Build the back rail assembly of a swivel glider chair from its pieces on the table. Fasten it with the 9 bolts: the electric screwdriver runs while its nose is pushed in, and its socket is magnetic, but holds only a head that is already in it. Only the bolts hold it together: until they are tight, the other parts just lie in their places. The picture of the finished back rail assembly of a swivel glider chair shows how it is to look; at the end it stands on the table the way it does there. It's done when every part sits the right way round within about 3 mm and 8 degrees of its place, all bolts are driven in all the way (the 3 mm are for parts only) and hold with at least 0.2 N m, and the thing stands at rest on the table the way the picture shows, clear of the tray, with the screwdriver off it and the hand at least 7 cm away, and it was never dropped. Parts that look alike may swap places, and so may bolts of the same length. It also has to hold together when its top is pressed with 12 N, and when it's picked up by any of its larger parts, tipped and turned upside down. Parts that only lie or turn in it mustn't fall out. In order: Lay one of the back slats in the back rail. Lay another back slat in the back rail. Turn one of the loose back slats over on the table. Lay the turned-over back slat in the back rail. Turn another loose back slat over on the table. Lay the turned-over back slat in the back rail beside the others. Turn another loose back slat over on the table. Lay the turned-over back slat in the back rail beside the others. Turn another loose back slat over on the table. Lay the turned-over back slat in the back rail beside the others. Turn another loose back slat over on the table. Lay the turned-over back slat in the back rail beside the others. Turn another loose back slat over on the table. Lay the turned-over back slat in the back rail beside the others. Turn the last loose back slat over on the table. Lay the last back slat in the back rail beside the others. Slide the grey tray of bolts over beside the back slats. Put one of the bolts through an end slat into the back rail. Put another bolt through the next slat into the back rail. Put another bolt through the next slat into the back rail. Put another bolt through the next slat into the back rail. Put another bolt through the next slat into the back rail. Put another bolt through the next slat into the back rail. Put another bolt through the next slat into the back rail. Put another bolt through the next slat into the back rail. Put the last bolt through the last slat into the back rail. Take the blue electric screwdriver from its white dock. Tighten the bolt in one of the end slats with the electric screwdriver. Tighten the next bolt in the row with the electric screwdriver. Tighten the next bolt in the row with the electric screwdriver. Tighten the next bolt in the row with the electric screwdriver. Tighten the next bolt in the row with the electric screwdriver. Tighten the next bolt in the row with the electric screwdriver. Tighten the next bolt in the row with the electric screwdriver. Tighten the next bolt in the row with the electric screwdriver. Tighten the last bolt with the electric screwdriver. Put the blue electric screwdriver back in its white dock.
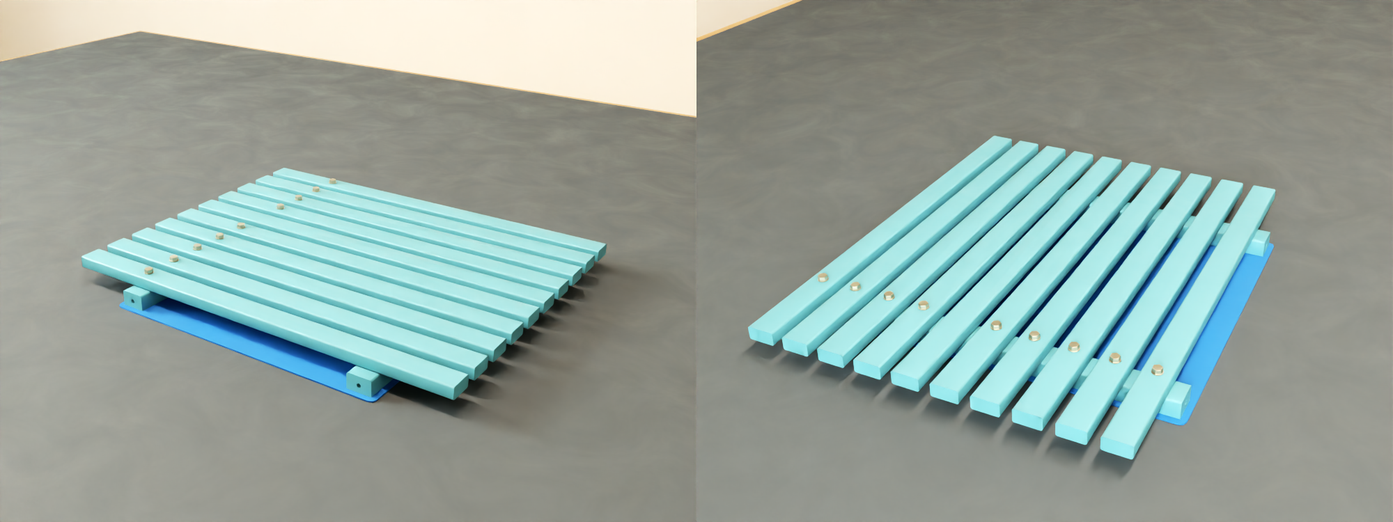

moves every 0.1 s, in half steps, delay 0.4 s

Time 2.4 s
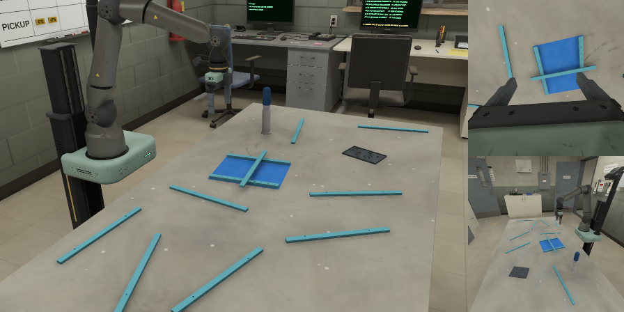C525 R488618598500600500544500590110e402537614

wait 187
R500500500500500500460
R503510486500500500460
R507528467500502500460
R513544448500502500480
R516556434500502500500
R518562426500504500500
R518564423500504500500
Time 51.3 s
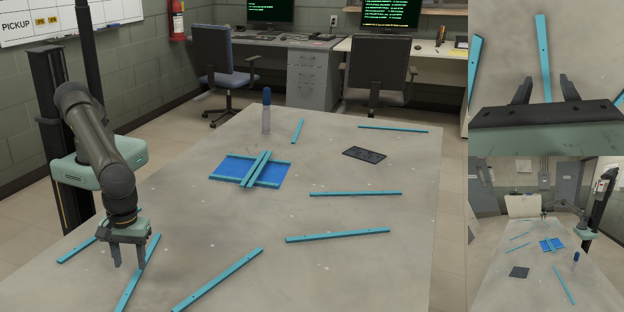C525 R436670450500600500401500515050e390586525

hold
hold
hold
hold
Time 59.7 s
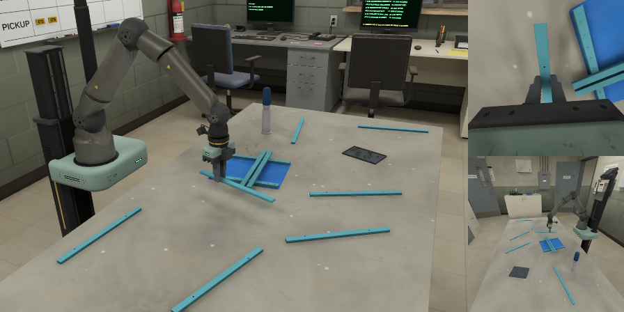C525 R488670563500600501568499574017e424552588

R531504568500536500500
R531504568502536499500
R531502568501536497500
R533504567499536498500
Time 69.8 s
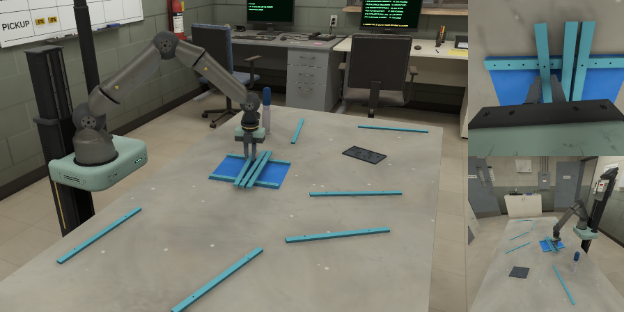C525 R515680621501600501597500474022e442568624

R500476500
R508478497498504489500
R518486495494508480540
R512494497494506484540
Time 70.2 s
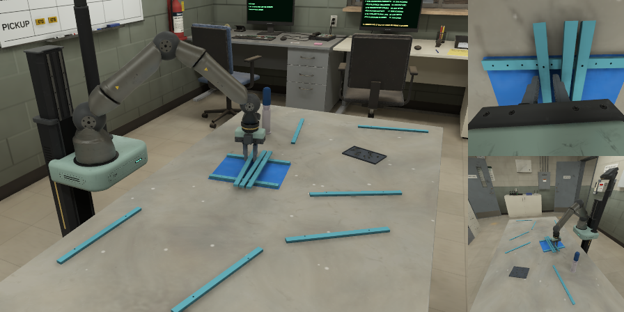C525 R515680621501600502597500474025e442568624

R504498499497502495540
R502500499500500500518
hold
hold
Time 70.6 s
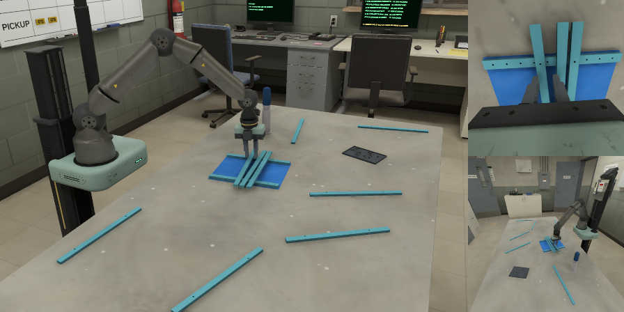C525 R517676620508600499595492471026e439565625

R500500500499500498500
R509502496496504491500
R520502494492508481500
R517506496493506486500
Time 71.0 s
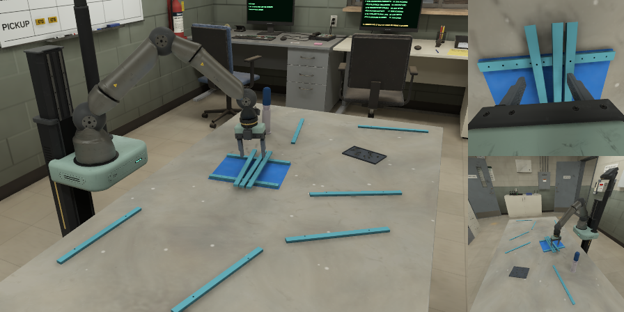C525 R518676620510599498595490470076e438565625

R504512499
R502510499
R500504500
hold
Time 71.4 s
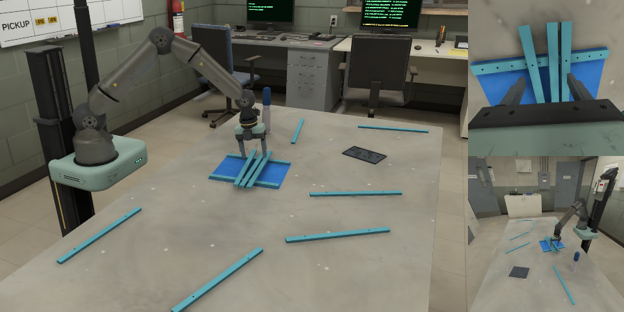C525 R520676620518598495593482468076e437564627

hold
hold
hold
hold
hold
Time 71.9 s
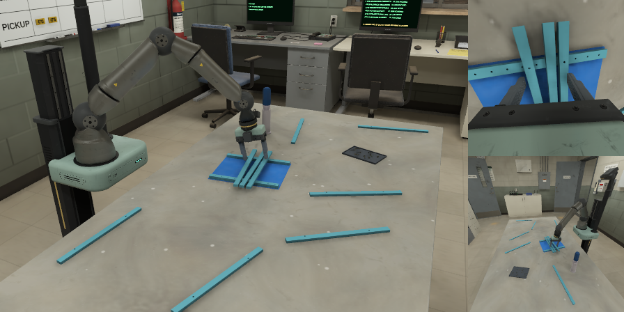C525 R521678619520598493592479467076e438565629

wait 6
R500500500500500500484
hold
hold
hold
R500500500500500500492
hold
hold
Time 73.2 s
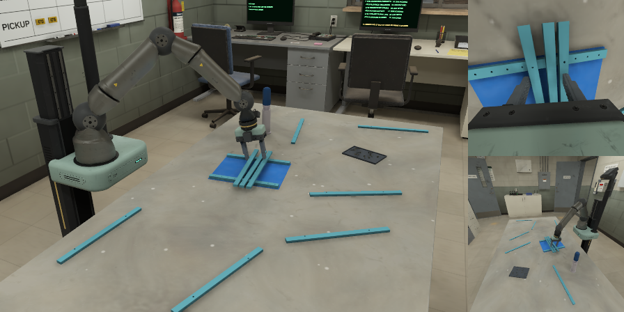C525 R521678619520598493592479467060e438565629

hold
R500500500500500500495
hold
R500500500500500500497
hold
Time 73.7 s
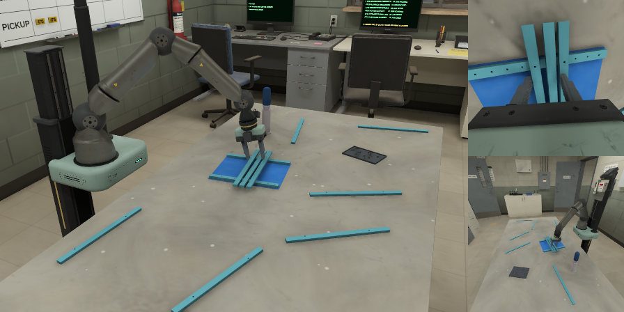C525 R521678619520598493592479467052e438565629

hold
hold
hold
hold
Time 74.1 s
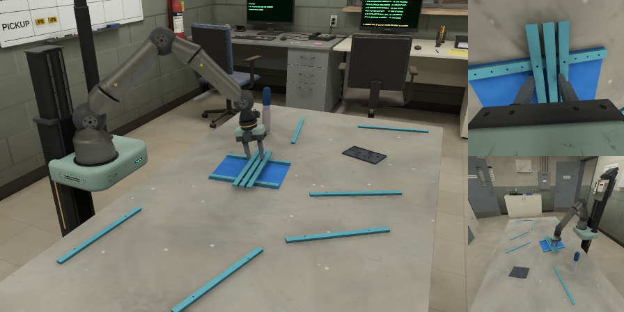C525 R521678619520598493592479467044e438565629

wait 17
R500498500500500500506
R496482501502500499500
R493464497502502499500
R505462482507512500500
R520472465513522498500
R531482453519528497500
R534488451521528496500
R538492448518528495500
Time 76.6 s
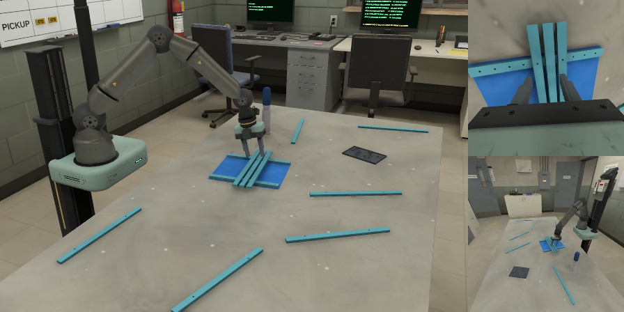C525 R520674619520598494592479467050e436562628

R538494448517528493500
R539496450518528491500
R539498450518528491500
R539496450517528489500
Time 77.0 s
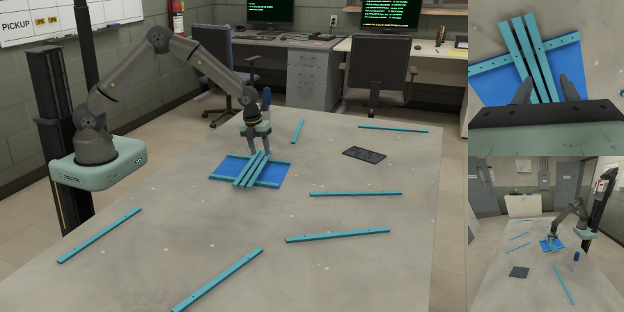C525 R526669610522598503583483447050e438563619

R539498447517528489500
R539498447516528487500
R541498446514528486500
R543500445514528486500
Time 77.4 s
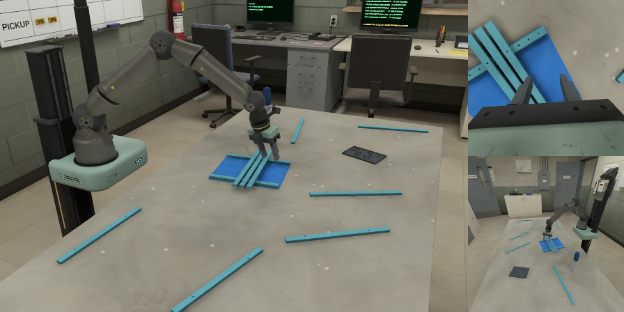C525 R535668599529595510568487428050e442566610

R541500446513528484500
R542502444512528482500
R541502442512528482500
R542504441509528482500
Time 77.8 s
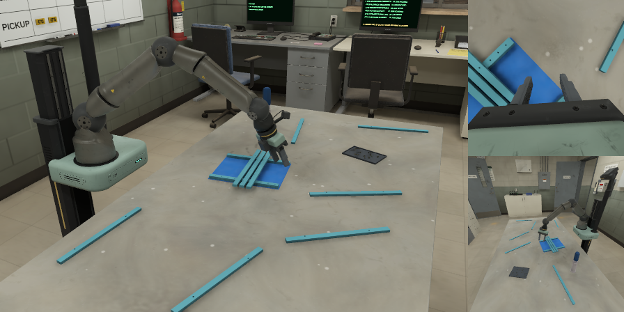C525 R544667587540590514550491414050e445570601

R542502441508528480500
R541506442507526481500
R538508446507526481500
R532508457504522485500
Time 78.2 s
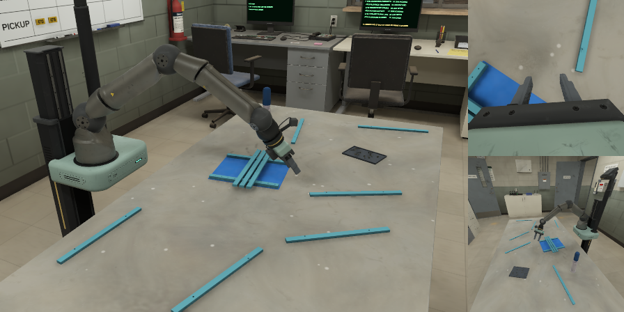C525 R554668574554583513529496404050e447575593

R521506467502514489500
R512504485501508494500
R503500493
hold
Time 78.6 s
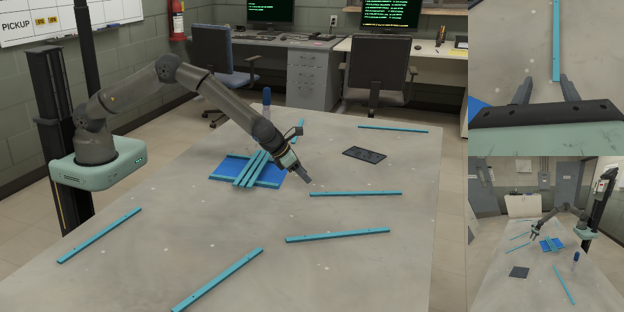C525 R563669561567574505508499400050e449581586

hold
hold
hold
hold
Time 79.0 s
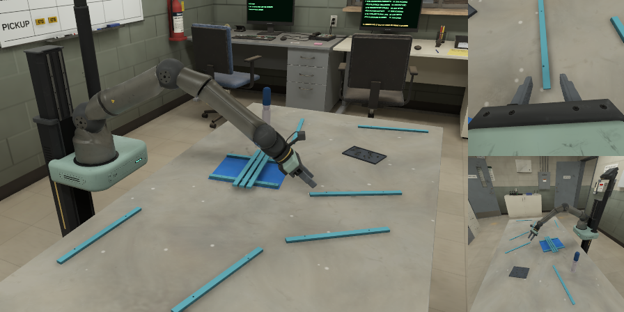C525 R566670557571571500501500400050e450584584

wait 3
R502502499
R503512501
R504526502
R506534501
R506536501501500497500
R502532503
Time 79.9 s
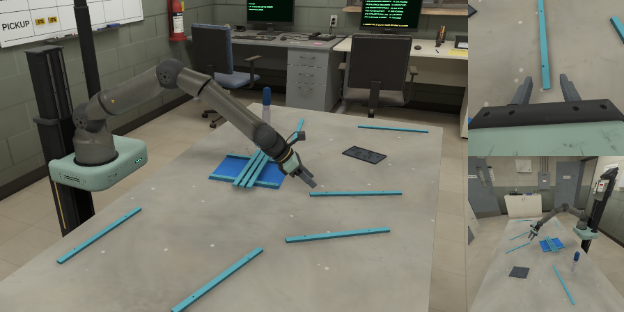C525 R566670556571571500501500400050e450584584

R500522500
R500514500
R500510500
R500506500
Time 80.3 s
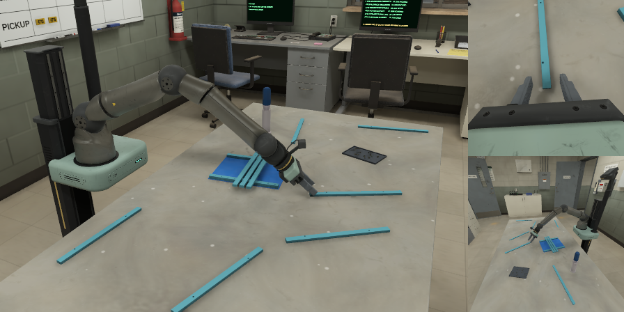C525 R567678557571570500500500400050e452588581

R500502500
hold
R501498502500500500463
hold
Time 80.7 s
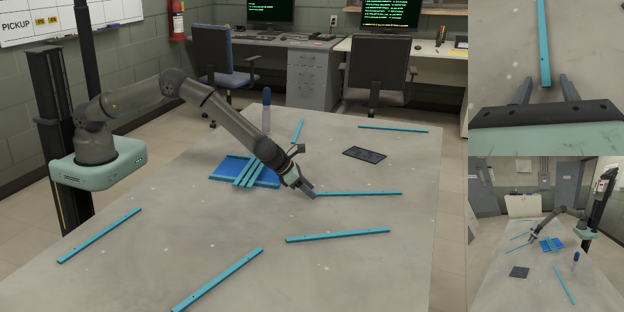C525 R567681557571570500500500400050e452590579

R500500500
hold
hold
hold
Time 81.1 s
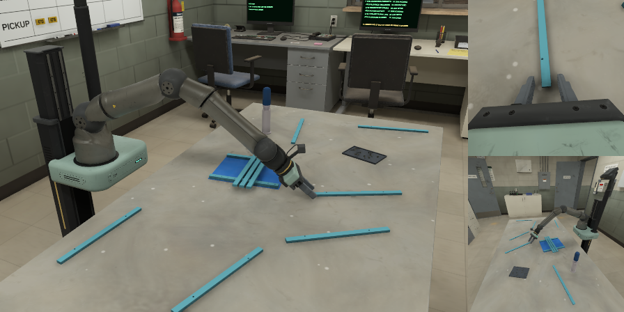C525 R567681557571570500500500400026e452591579

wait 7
R500488500
R499468498501498502500
R492448498499492506500
R476436497498482511500
R465434497498474516500
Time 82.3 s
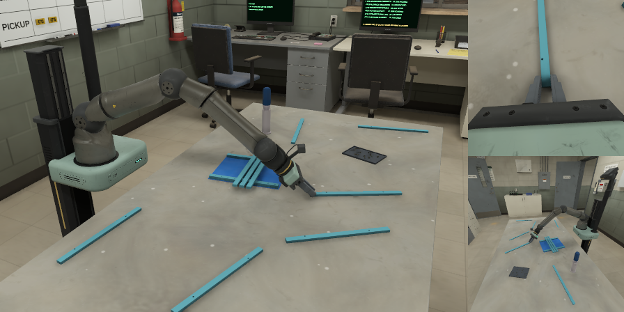C525 R567681557571570500500500400017e452591579

R459438496499470520500
R455444497497470521500
R452444496494470521500
R452446496493470519500
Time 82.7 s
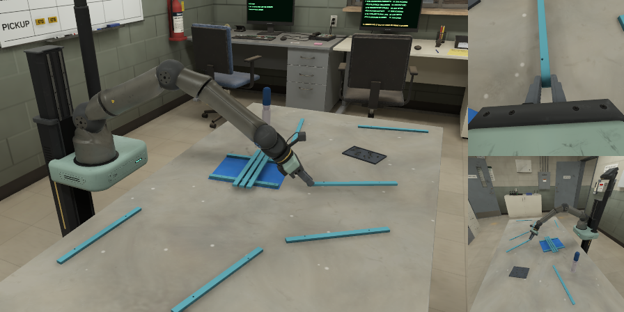C525 R563669556566574507510500401017e450584583

R451448499493470519500
R450450497491468518500
R453452498491468518500
R456452495491470518500
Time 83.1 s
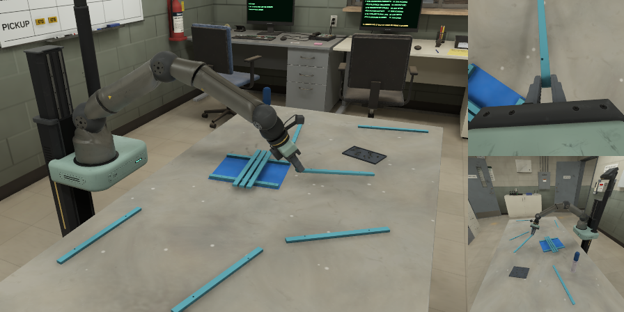C525 R553656556551584518533500406017e447578583

R456452495489470517500
R458454494488470515500
R460454493486468514500
R461456492486468514500
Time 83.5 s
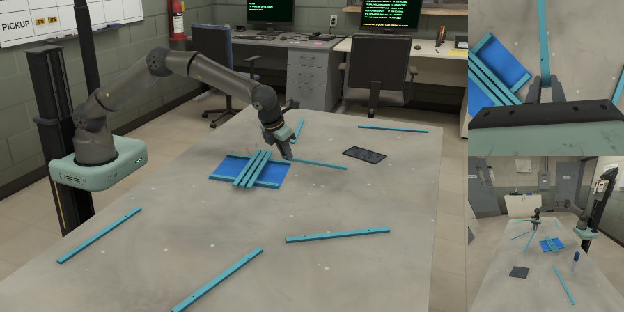C525 R542645555534592522555500416017e444573583

R463458491486470514500
R463460488484470513500
R463460488483470511500
R466458489482470509500
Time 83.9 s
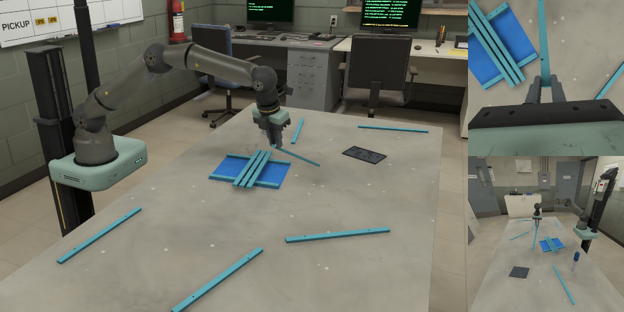C525 R533634554518597518573499432017e442571584

R471460488482470509500
R473462484482470509500
R475464483481470508500
R477466484482470505500
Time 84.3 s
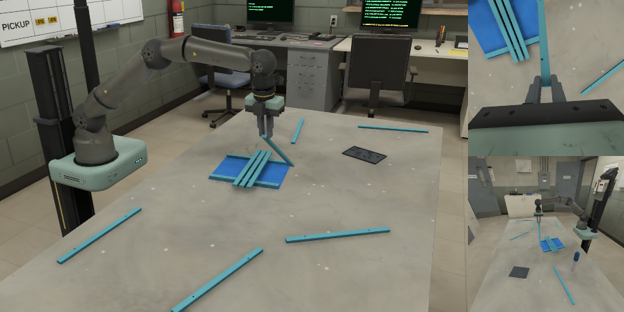C525 R524625551505600508587499451017e440568586

R479468483482470505500
R482470481481470503500
R485470481479470502500
R485470481479470502500
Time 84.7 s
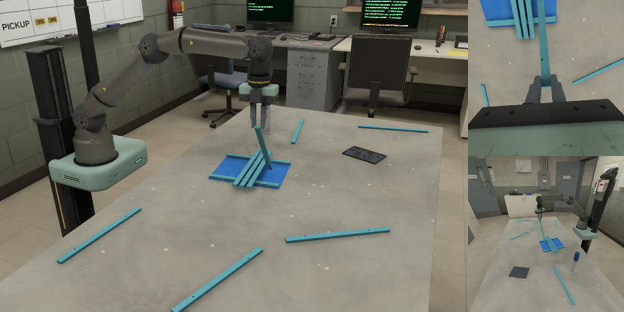C525 R518617548499600494596499473017e438564589

R487474480481470501500
R490476481480470499500
R491476479479470497500
R493478478481470496500
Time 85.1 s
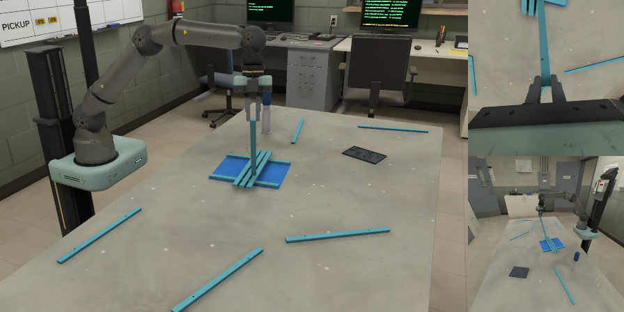C525 R514610544500598478600499496017e433558593

R494480477482470495500
R496482479481470493500
R497486481481470493500
R498488479483470492500
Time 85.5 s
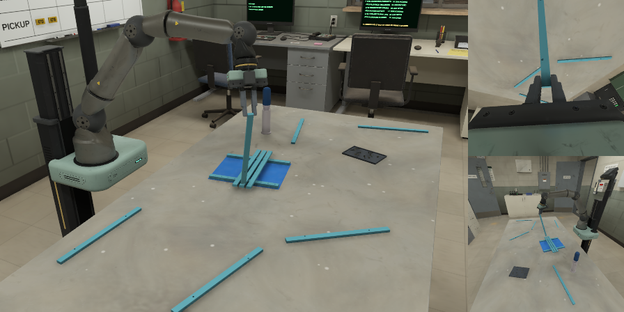C525 R512605539508593464598499520017e426552597

R500488478482470491500
R499488477482470491500
R500492478483470489500
R502496477485470488500
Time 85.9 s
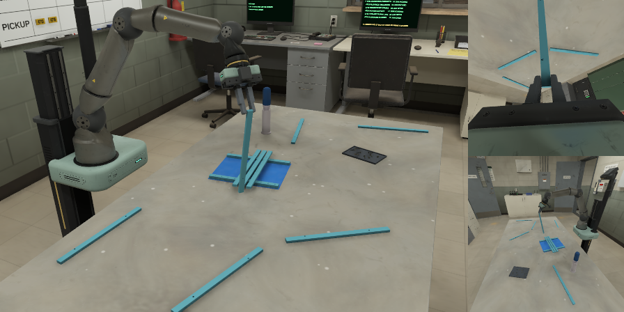C525 R511601534522586454590500543017e417546599

R500496478486470486500
R500500478486470486500
R502504477487470484500
R501510476490470485500
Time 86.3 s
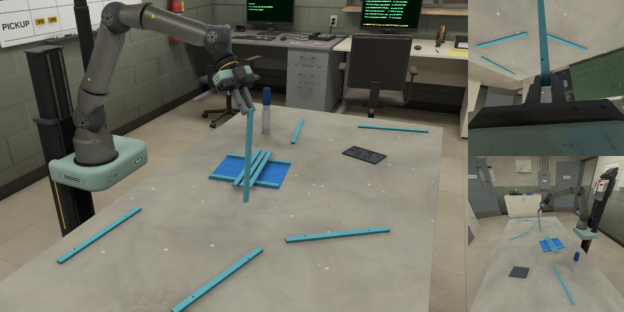C525 R511599529540577450578500563017e409542599

R498514475490470485500
R496516479491474487500
R496514483492480488500
R495510489493482490500
